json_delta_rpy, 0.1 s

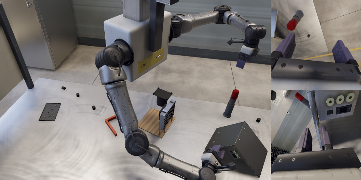R 549 -35 79, -11 99 -1, 75 7 -66, 24. L 421 401 320, 0 0 -100, 0 100 0, 94. Base. Camera 672 -744 960, -53 56 -64, 73 68 -1

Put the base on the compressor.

{"right": {"position": {"x": -0.3, "y": 8.9, "z": -0.1}, "rotation": {"roll": 0.0, "pitch": 0.0, "yaw": 0.5}}}
